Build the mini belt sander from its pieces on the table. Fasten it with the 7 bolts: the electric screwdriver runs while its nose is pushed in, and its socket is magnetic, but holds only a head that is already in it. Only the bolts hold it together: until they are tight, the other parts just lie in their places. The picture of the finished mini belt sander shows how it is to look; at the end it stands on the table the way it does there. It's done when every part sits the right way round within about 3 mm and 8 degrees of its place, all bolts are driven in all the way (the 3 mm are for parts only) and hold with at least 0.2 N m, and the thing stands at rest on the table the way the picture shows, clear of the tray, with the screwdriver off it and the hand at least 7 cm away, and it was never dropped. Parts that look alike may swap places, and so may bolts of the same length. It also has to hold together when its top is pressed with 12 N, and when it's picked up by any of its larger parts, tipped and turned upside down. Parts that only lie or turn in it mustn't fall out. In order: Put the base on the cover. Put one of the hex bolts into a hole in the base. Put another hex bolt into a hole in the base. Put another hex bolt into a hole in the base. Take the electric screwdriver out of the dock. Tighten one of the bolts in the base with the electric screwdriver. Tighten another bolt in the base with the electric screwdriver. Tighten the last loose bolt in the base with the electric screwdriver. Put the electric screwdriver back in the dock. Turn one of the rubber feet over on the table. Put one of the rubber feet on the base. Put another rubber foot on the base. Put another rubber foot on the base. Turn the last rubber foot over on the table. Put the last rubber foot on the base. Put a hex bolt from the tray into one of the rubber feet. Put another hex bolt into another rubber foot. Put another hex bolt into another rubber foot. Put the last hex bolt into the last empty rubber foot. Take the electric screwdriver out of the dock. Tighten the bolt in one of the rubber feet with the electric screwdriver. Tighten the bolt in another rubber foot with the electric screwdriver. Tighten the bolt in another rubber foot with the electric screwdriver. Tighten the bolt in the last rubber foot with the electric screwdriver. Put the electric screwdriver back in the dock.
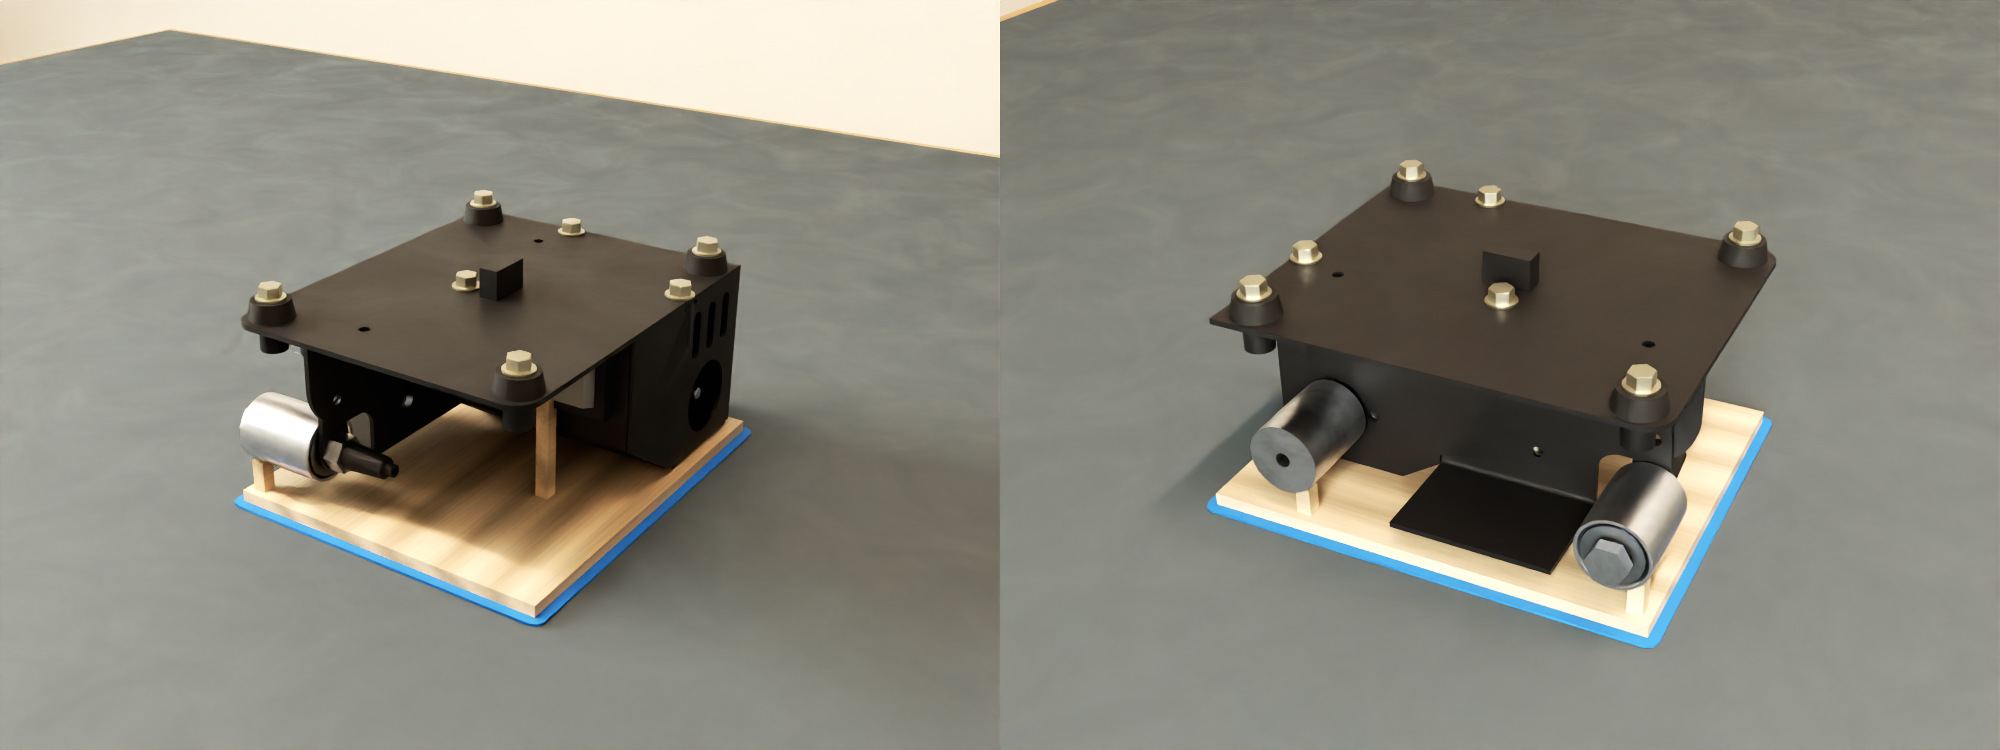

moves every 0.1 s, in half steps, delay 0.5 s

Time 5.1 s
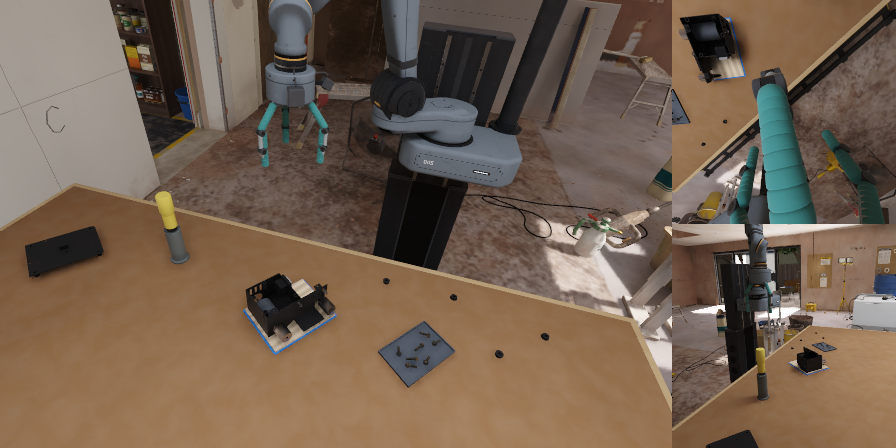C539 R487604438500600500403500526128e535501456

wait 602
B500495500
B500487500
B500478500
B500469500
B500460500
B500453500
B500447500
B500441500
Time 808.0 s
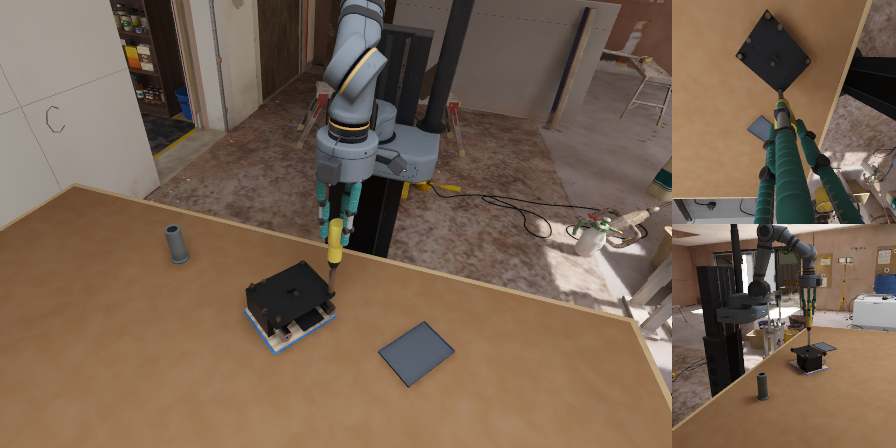C539 R514612382500600499444501583034e519510434

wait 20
R500500500
R500490500
R494474494500498500500
R483458485500496500500
R458456469500490500500
R437472454500484500500
R428486441500482500500
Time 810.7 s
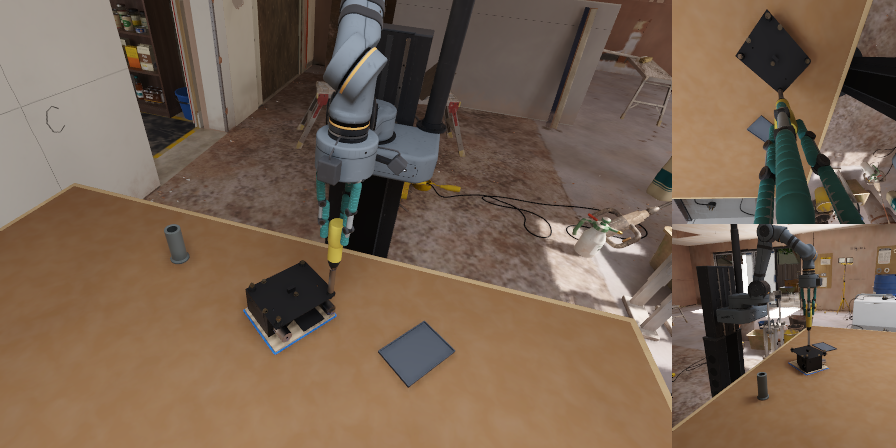C539 R514611382500600499444501583034e519510434

R428490441497484501500
R438492447497484501500
R446494457497486501500
R457498466499490502500
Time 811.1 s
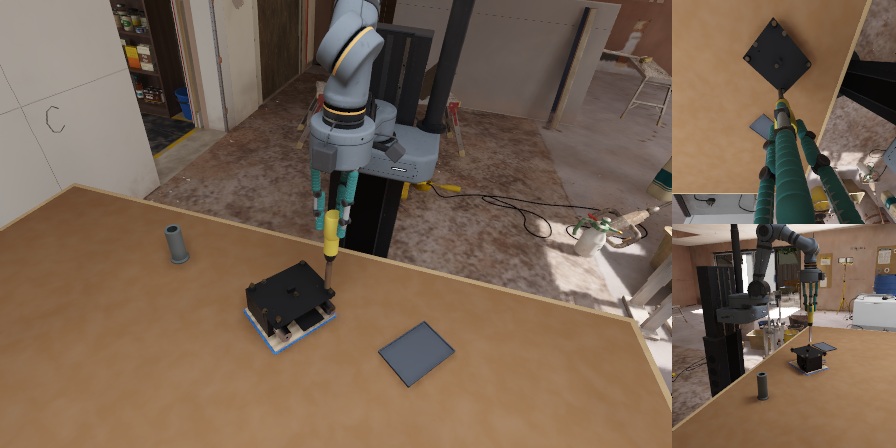C539 R510604379500600499441500581034e517510434

R467500474499492502500
R480504483
R491506492
R498506499
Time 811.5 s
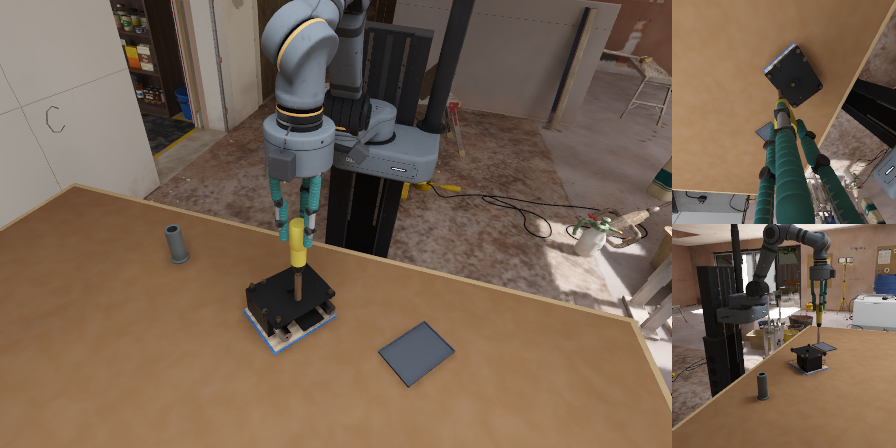C539 R495602367501600500431501573034e509515423

hold
R502498501500498500500
hold
R500498500500500500500
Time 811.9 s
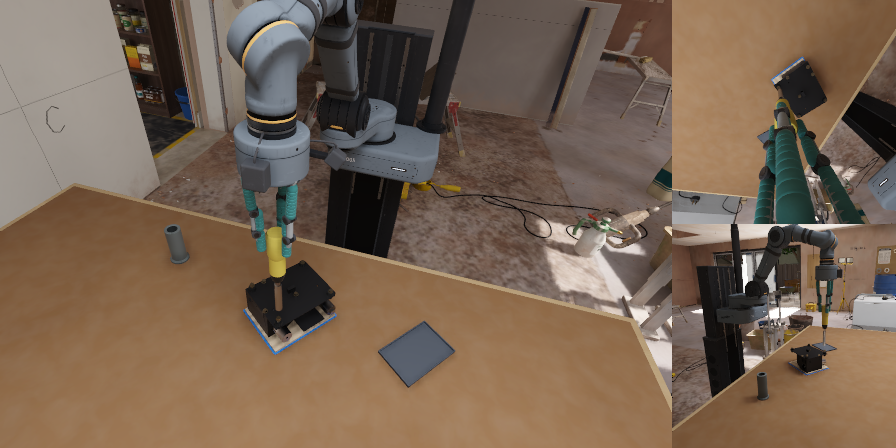C539 R487603361500600500427500568034e505519416

hold
hold
hold
hold
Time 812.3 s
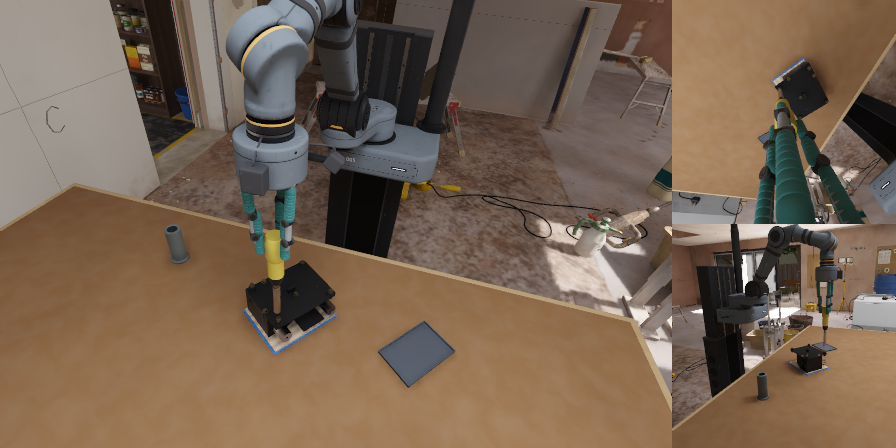C539 R487603361500600499427500568034e505519417

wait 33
R500502500
R502508501
R502512501
R502512501
R502510501
R501510498
R501508498
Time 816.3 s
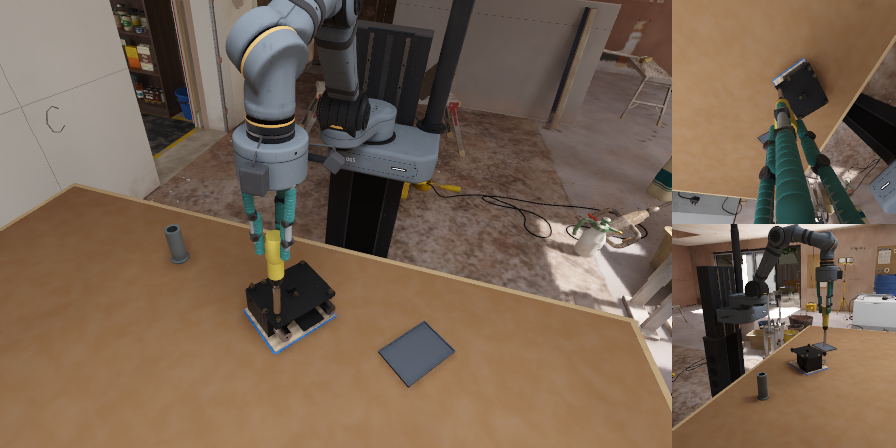C539 R487604361500600499427500568034e505519416

R500504500
R500502500
R499502502
R499504502
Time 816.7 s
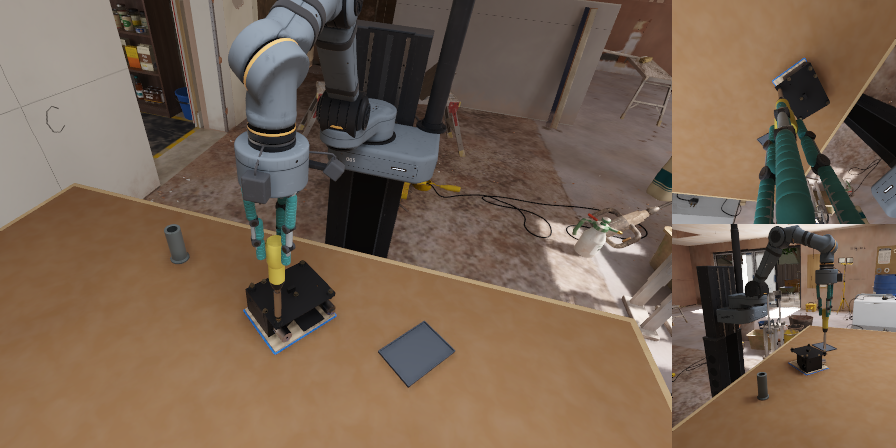C539 R488607361500600499427500568034e505519416

R500502500
R502502501
hold
hold
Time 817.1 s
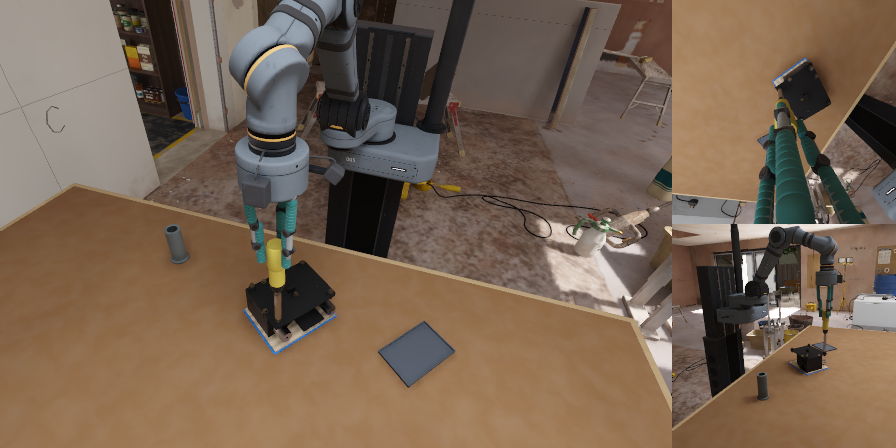C539 R488608361500600499427500568034e505519415

hold
hold
Re509498496
hold
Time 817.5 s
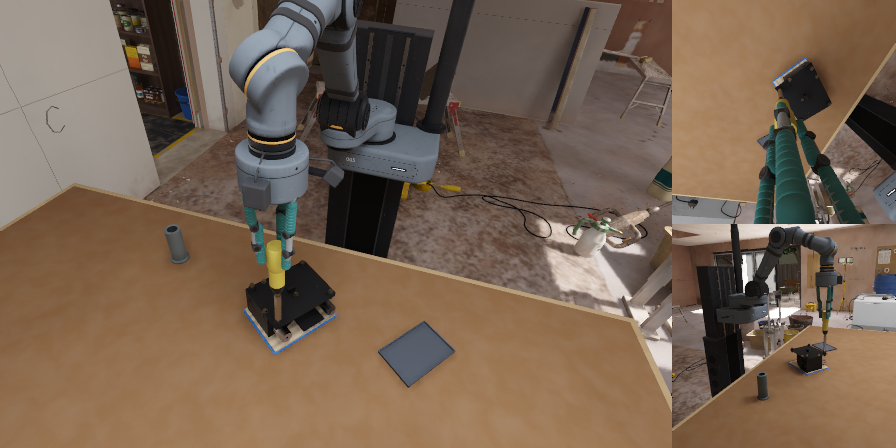C539 R488609361500600499427500568034e505519415

hold
hold
hold
hold
hold
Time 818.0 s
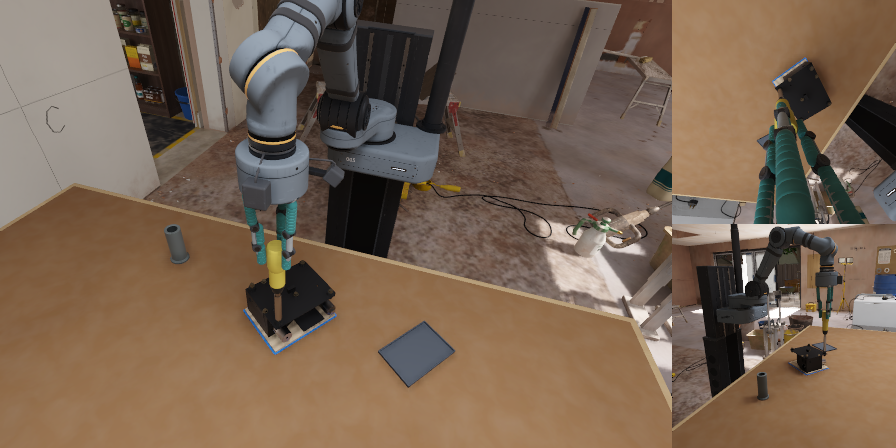C539 R488609361500600499427501568034e506519415

hold
hold
hold
hold
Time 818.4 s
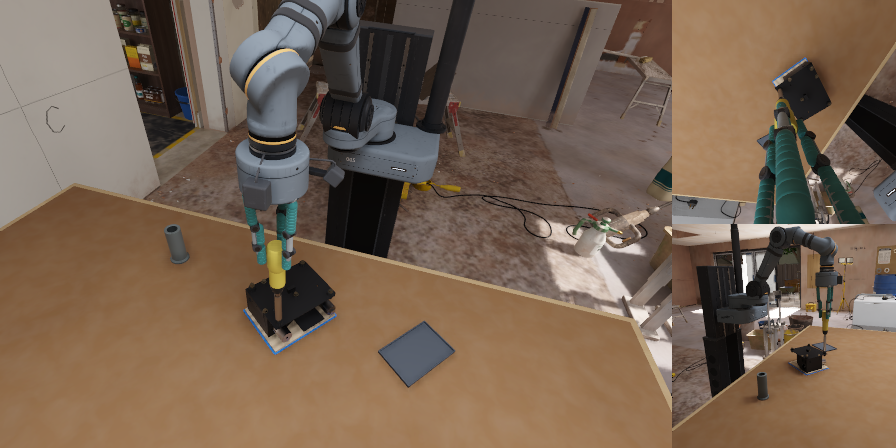C539 R488609361500600499427500568034e506519415

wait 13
R500496500
R498496499
R499498497
hold
R500500500
hold
R500500500
R500500500
R500500500
